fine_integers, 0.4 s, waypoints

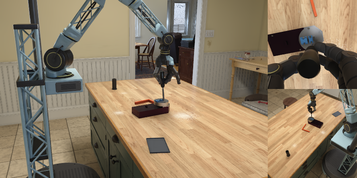R 702 -90 978, 3 8 -100, 99 -12 2, 15, tips 0 -22 175, 30 12 177, 0 16 176, -30 95 176. Camera -13 -1526 1362, 32 91 -26, 94 -33 0
70239,-8981,97839,-23157,-20613,-1103,1472,0,-2231,17486,3034,1236,17709,0,1571,17638,-3034,9478,17589

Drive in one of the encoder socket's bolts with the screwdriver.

70279,-9082,98273,-23189,-20639,-1057,30,0,-418,16772,3034,-168,17106,0,342,17189,-3034,9534,17597
